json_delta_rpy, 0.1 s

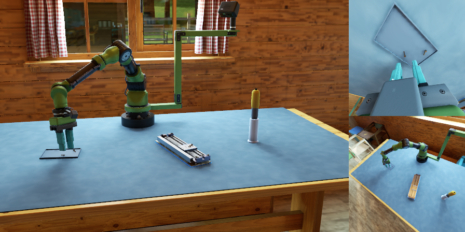R 396 -327 45, 15 6 -99, -71 71 -6, 30. Camera 1844 -194 570, -94 20 -28, 20 98 0

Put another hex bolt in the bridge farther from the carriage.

{"arm": {"position": {"x": 0.1, "y": -0.8, "z": -0.2}}}
